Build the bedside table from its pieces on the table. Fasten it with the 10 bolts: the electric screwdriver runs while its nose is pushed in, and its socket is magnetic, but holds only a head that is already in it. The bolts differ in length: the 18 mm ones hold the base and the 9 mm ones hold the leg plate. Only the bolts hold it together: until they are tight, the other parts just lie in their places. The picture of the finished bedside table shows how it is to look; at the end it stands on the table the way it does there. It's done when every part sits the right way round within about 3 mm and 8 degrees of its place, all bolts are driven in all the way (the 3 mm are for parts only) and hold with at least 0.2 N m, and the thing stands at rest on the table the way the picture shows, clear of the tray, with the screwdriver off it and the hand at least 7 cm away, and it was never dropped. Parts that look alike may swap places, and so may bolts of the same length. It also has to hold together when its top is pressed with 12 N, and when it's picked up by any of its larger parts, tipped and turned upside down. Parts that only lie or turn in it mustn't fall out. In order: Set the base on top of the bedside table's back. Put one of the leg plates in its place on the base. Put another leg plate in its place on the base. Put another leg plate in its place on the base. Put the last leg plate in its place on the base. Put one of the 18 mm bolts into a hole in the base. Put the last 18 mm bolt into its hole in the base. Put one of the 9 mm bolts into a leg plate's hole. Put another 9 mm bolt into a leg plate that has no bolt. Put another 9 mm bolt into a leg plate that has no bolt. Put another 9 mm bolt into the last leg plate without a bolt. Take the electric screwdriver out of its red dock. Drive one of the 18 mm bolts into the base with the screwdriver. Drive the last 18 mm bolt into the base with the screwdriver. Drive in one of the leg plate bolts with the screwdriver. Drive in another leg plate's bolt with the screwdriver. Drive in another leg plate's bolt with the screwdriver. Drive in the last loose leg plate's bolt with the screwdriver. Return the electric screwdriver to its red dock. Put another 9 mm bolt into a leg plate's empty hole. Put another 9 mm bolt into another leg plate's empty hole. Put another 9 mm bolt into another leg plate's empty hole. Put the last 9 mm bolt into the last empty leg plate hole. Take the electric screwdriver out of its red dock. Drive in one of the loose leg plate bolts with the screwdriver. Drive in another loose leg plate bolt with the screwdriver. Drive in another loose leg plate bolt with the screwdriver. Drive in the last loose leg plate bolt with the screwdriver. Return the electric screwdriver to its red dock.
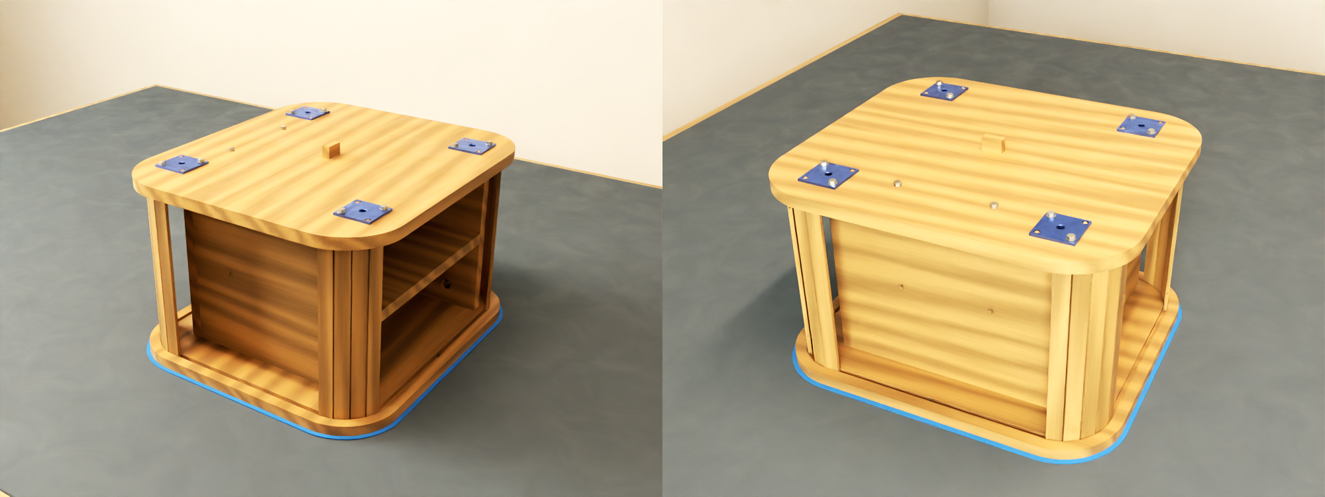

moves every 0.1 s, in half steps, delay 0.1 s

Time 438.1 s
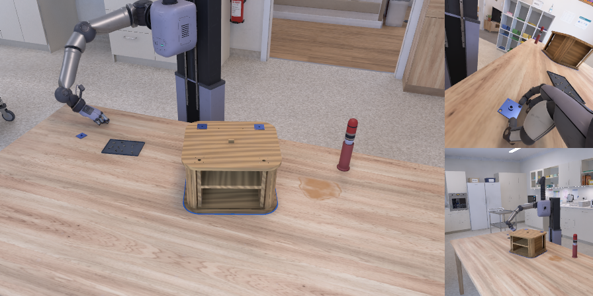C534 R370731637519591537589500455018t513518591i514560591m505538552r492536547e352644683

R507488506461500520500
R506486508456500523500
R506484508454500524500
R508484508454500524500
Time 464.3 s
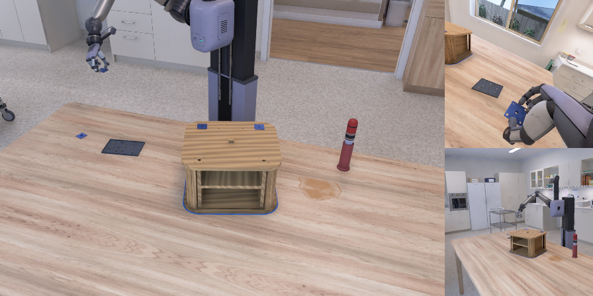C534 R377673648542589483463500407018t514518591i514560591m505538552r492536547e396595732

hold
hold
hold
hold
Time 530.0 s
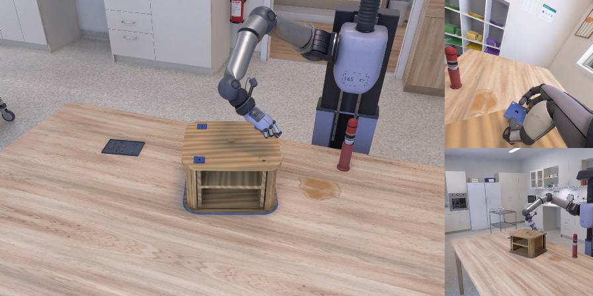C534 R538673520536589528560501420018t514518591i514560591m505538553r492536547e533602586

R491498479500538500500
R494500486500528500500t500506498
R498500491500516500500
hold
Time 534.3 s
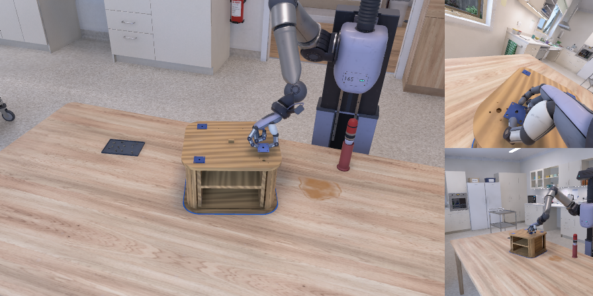C534 R532679510501589455400500499018t513518591i514560591m505538553r492536547e548587582

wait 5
Rt501505499
hold
hold
hold
hold
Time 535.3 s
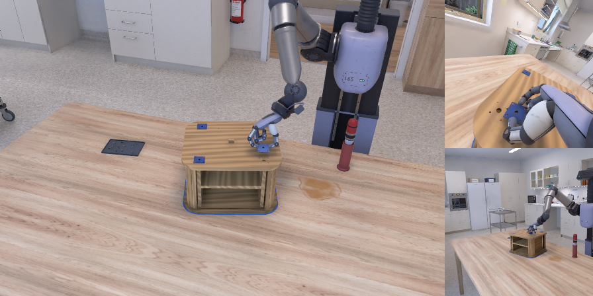C534 R532679510501589455400500499018t514518591i514560591m505538553r492536547e548587582

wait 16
R502500499498500499500
R504502495496500501500
R503504488489500501500
R503508482479500500500
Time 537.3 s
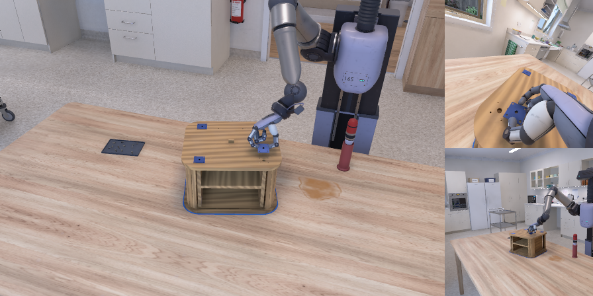C534 R532679509501588452400500499018t514518591i514560591m505538553r492536547e548587581

R503512476471500500500
R502514471465500500500
R504516472464500502500
R505514474468500502500
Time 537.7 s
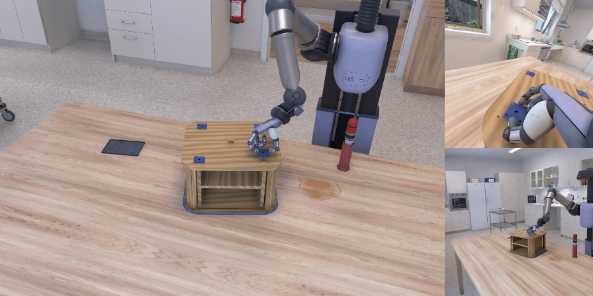C534 R532682504500578437400500499018t514518591i514560591m505538553r492536547e545592580

R505514481475500499500
R505512489485500500500
R504510495
hold
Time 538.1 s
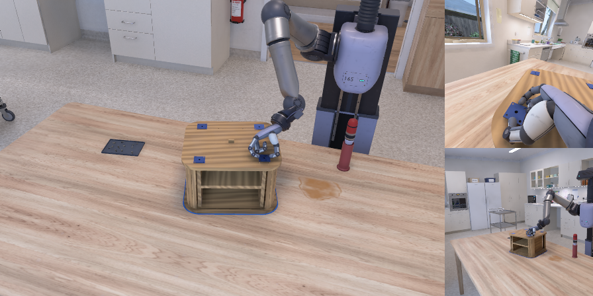C534 R532683501500573431400500499018t514518591i514560591m505538553r492536547e542596578

hold
hold
hold
hold
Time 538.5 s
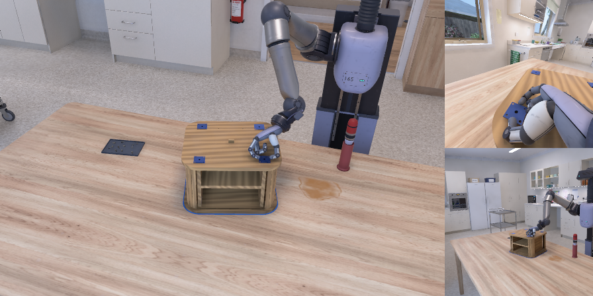C534 R532684501500572431400500499018t514518591i514560591m505538553r492536547e542596577

hold
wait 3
R502500501
R502500499
hold
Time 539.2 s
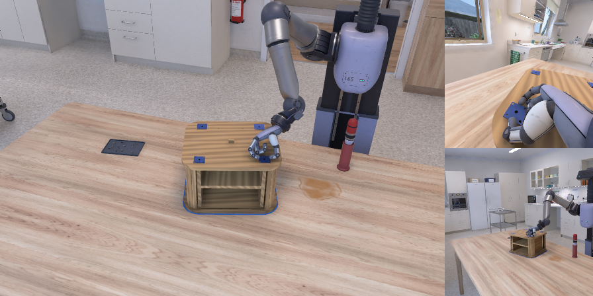C534 R532684501500572431400500499018t514518591i514560591m505538553r492536547e542596577

R504500499
hold
R506500502
hold
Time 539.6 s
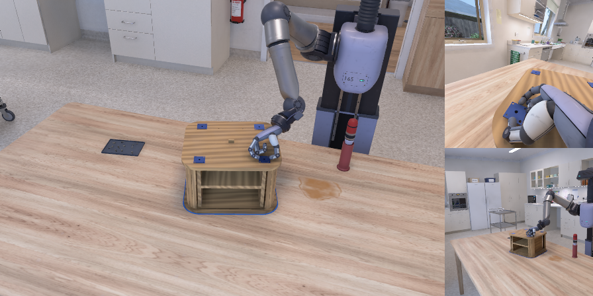C534 R532684501500572431400500499018t514518591i514560591m505538553r492536547e542596577

R503500503
hold
R499500502
hold
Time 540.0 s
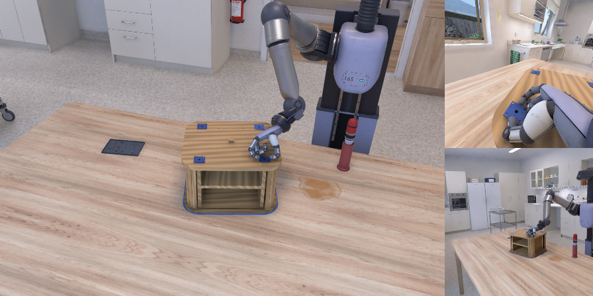C534 R532684502500572431400500499018t515518591i514560591m505538553r492536547e542596577

R498498499
R501498498
hold
R504500499500498500500
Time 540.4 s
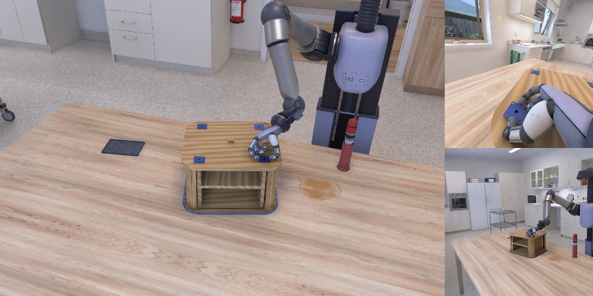C534 R532684502500573431400500499018t514518591i514560591m505538553r492536547e542596577

R504500499500494500500
R504500499500498500500
R504500499500506500500
hold
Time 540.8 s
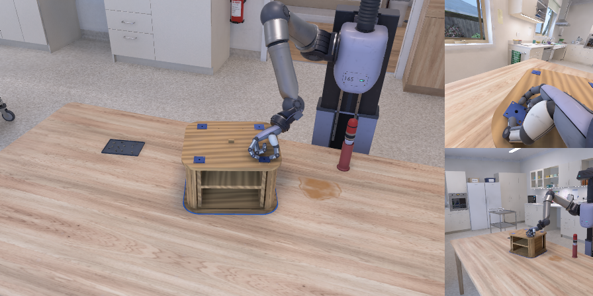C534 R532684502501573431400500498018t514518591i514560591m505538553r492536547e542596577

R502500499500504500500
R502500501500498500500
hold
hold
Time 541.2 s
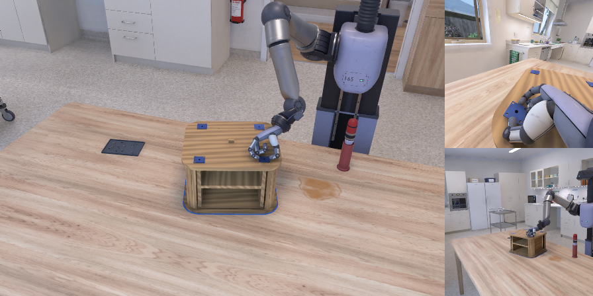C534 R532684502500573431400500500018t514518591i514560591m505538553r492536547e542596577

Rt499505499
hold
hold
Re520490489
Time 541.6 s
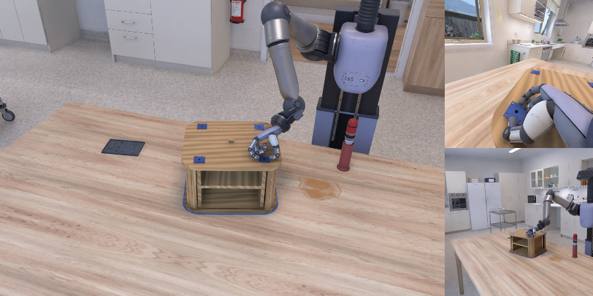C534 R532684502500573431400500499018t514518591i514560591m505538553r492536547e542596577

R502500499
R503498497
R502500494
hold
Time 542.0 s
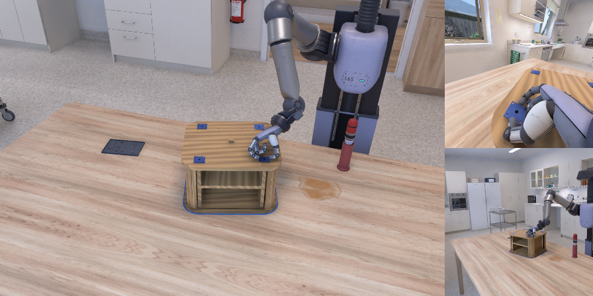C534 R532684501500573431400500499018t513518591i514560591m505538553r492536547e545595576

R504500495
R505500497t501506499
R507500498
R506500502
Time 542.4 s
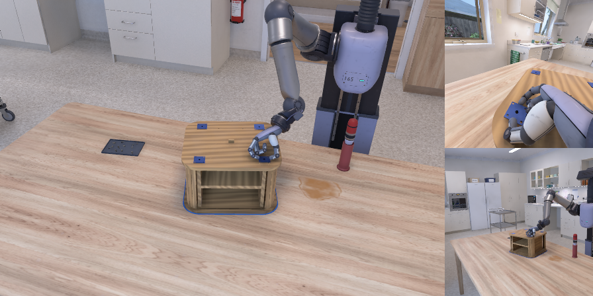C534 R532684501500573431400500499018t513519591i514560591m505538553r492536547e545595576

R506500502
R505500504t501505498
R503500503
R501500502
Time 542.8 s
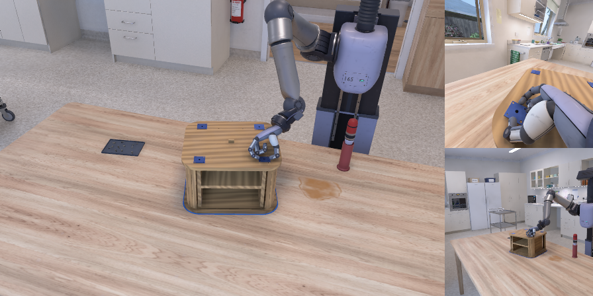C534 R532684502500573431400500499017t514519591i514561591m505538553r492536547e545595576

R499500502
R498500501i501493497
R498500499
R499500498
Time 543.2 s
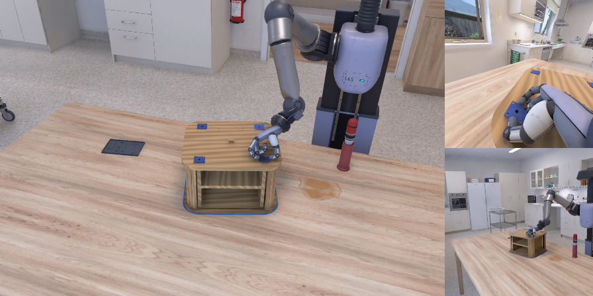C534 R532684502500573431400500499018t514518591i514560591m505538553r492536547e545595576

Ri500494498
hold
R504500499
R504500499500496500500
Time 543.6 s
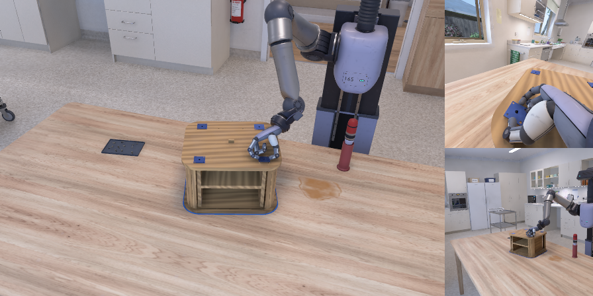C534 R532684501500573431400500499018t514518591i514560591m505538553r492536547e545595576

R504500499500494500500
R504500499498500499500
R504500499498508499500
hold
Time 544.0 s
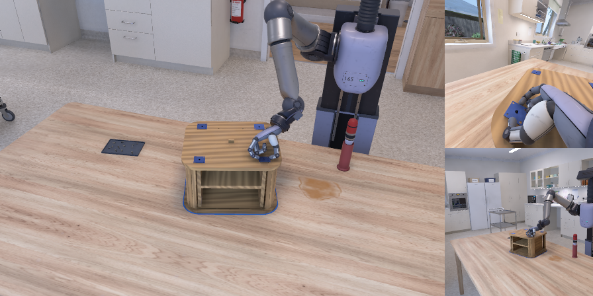C534 R532684502500573431400500499018t514518591i514560591m505538553r492536547e545595576

R502500499500502500500
hold
R502500499500496500500
hold
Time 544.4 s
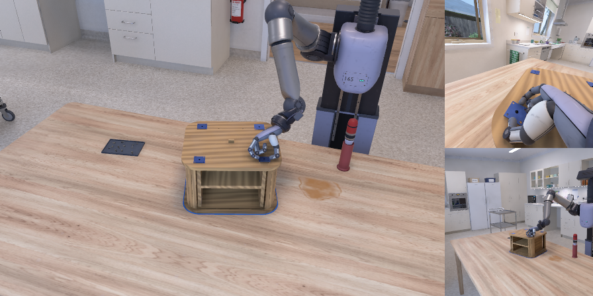C534 R532684501500573431400500500018t514518591i514560591m505538553r492536547e545595576

hold
hold
hold
Re515494490
hold
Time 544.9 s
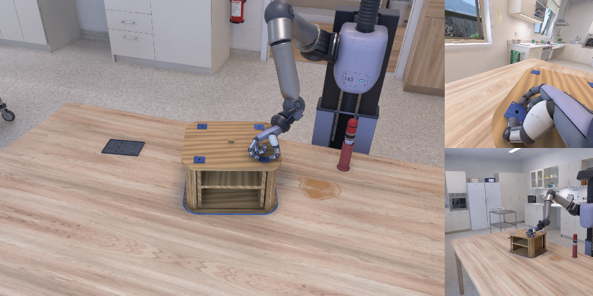C534 R532684501500573431400500499018t514518591i514560591m505538553r492536547e545595576

R503500497
R501500496
R504500495
hold
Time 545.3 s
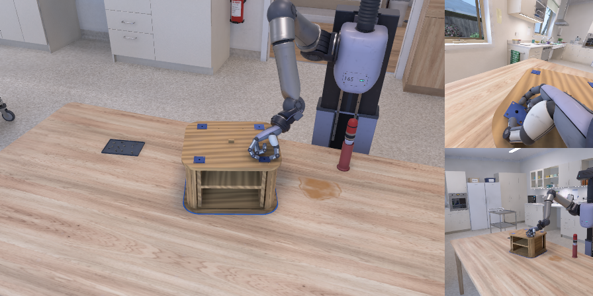C534 R532684501500573431400500499018t514518591i514560591m505538553r492536547e547594575

R507500498
R508500500
R507500504i501494498
R505500505
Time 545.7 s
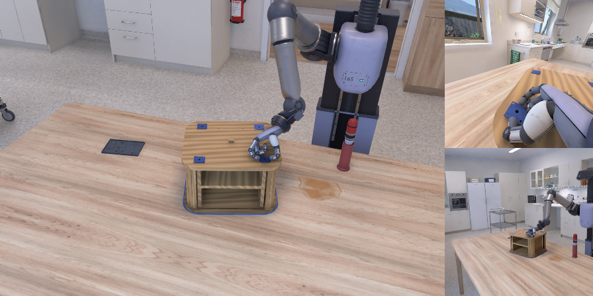C534 R533684501501573431400500499018t514519591i514560591m505538553r492536547e547594575

R502500507
R500500506t499505499
R498500506
R496500505
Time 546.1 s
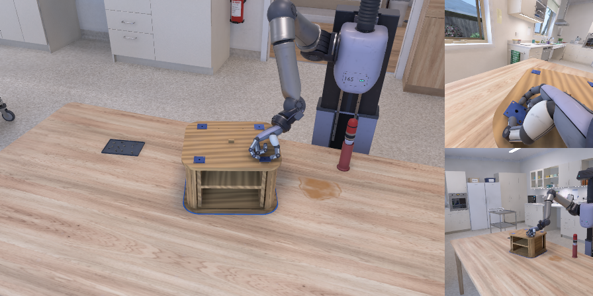C534 R533684501501573431400500499017t515519591i514560591m505538553r492536547e547594575

R495500503
R494500500
R497498497
R500498494
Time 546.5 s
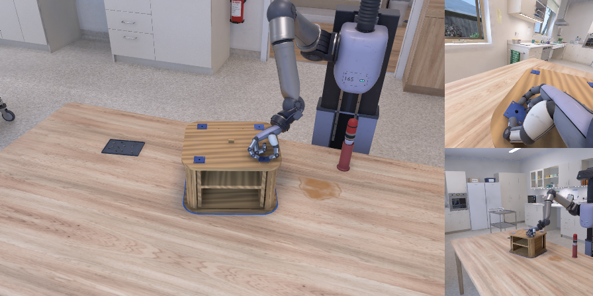C534 R532684502501573431400500499017t513518591i514559591m505538553r492536547e547594575

R501500496
R505500497
R506500500500496500500
R506500500500494500500
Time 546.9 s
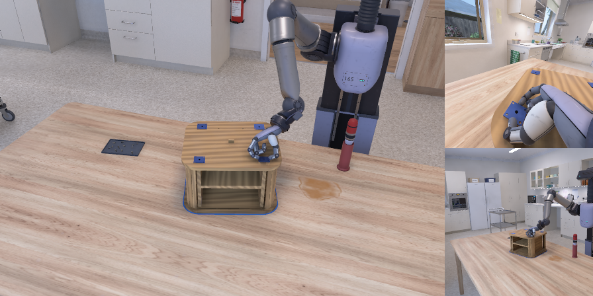C534 R532684501501573431400500499017t513518591i514559591m505538553r492536547e547594575

R504500501500500500500
R504500499500508500500
hold
R504500499498502499500
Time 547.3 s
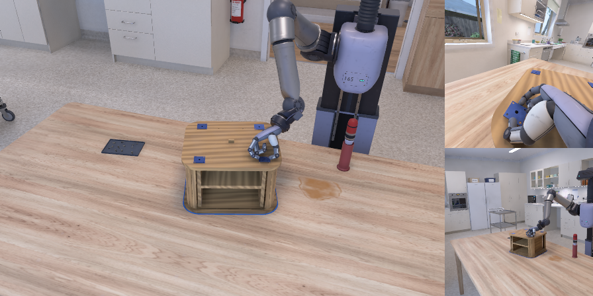C534 R532684501500573432400500500017t513519591i514559591m505538553r492536547e547594575

hold
Rt502505498
hold
hold
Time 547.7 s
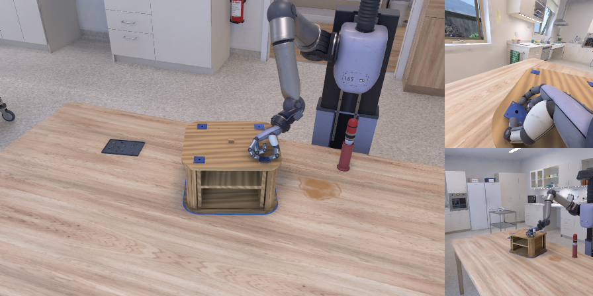C534 R532684501500572431400500500017t513519591i514560591m505538553r492536547e547594575

hold
R502500499500500500500
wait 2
Re510496494
Rt500503499i500497499
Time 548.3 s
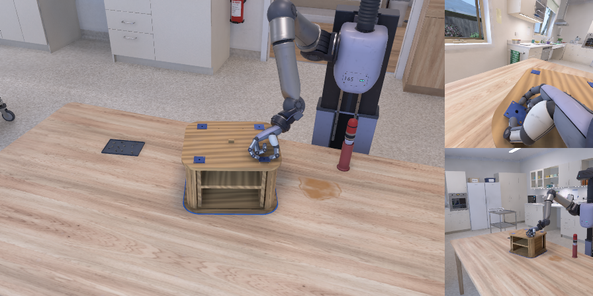C534 R532684501500573431400500499017t513519591i514560591m505538553r492536547e547594575

Rt500501500i500499500
Rt500498500i500501500
Rt500497500i500503500
Rt500495500i500504500
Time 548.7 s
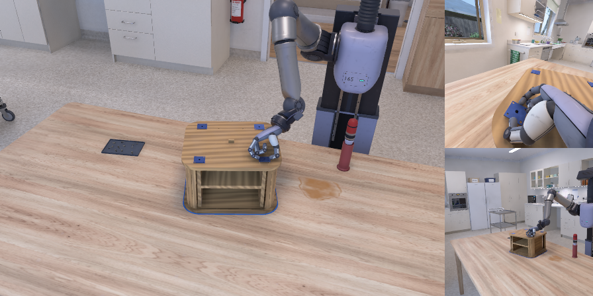C534 R532684501500573431400500499019t513518590i514561591m505538553r492536547e548593574

Rt499494500i499506500m500499502r500500502
Rt499495500i499505500m500499505r500499504
Rm500499506
Rt501498500m500499506r500498508
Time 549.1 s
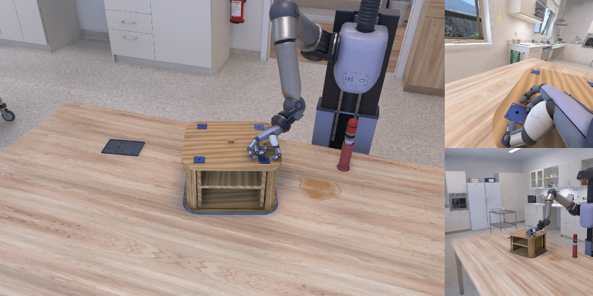C534 R533684501500573431400500499027t512512591i513567591m505537557r492535550e548593574

Rt501499500m500500504r500499507
Rm500500503r500500507
Rr500501505
R500498500r500501504
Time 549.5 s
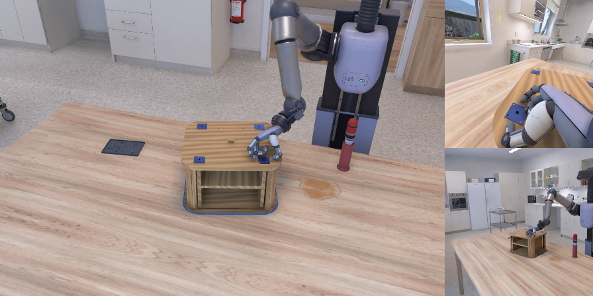C534 R533684501500573431400500500028t513511591i513567591m505536562r492533557e549593574

R499492502
R498484506504500501500
R500478515516500500500r500500502
R501474525529500502500r500500497
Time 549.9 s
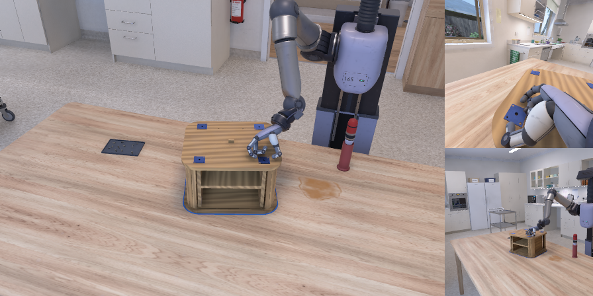C534 R532682502500574433400500500028t513511591i513567591m505536562r492534560e549591575

R503476534539500501500r500500496
R502478536541500501500
R502484530534500499500
R505488520523500498500
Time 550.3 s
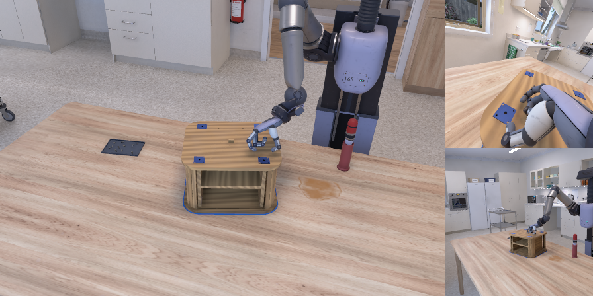C534 R532680508500586450400499500028t513511591i513567591m505536562r492534556e557584577

R503494511
hold
hold
hold
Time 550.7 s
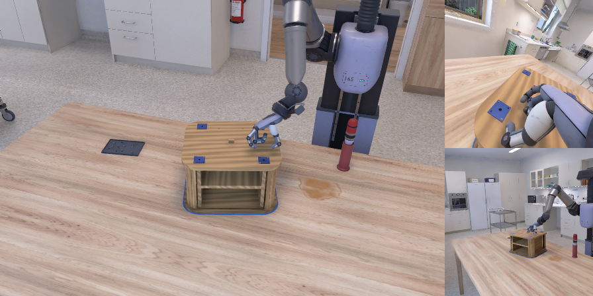C534 R532679509500589454400500500028t513511591i513567591m505536562r492534556e558583577

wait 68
Rt500501500i500499500
R502494501t500503500i500498500
R502490501t500508499i501492499m500500498r500500498
R504480501t501515497i502486496m500500497
R504468501t502521494i503481492r500500497
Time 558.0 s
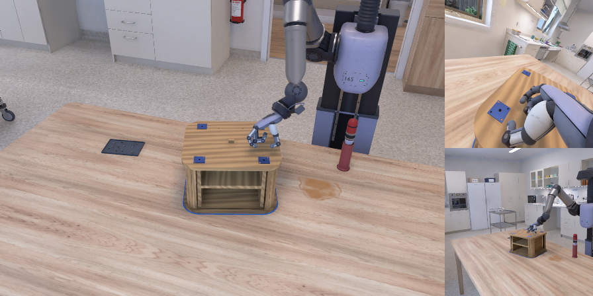C534 R532678509500589454400500500018t513518590i514560590m505536560r492534554e558582578

R504458501t502518494i503484493m500500497
R504454501t502516494i502487495m500500497r500500498
R504460501t502509498i501493500r500500498
R504468501t502510497i501492499m500500497r500500498
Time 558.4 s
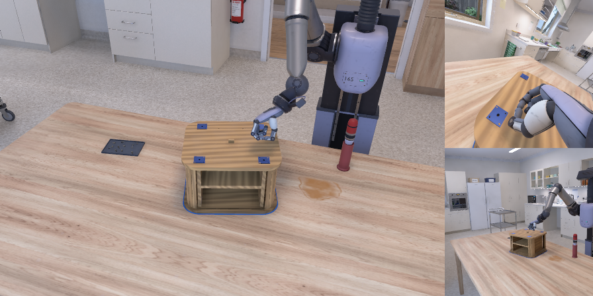C534 R532671510500589454400500500000t515535586i516545586m506536557r492534552e560579582

Rt502511495i502489496r500500498
Rt502512493i502488494m500500498r500500498
Rt499492503i498506504m500500507r500500505
Rr500500505
